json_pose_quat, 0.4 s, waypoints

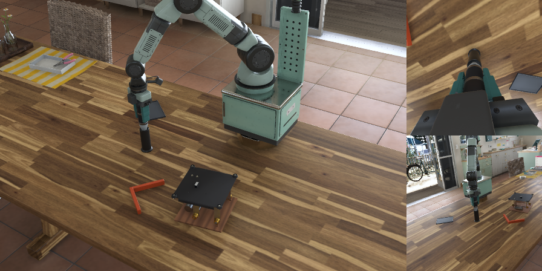R 319 -359 164, 0 1 -100, -27 -96 -1, 37. Camera 1577 808 1263, -67 -47 -58, -55 83 -4
{"arm": {"position": [0.319, -0.359, 0.164], "rotation": [0.004, -0.990, 0.138, -0.001], "gripper": 0.037}}

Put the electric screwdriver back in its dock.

{"arm": {"position": [0.319, -0.359, 0.160], "rotation": [0.003, -0.991, 0.135, -0.001], "gripper": 0.027}}
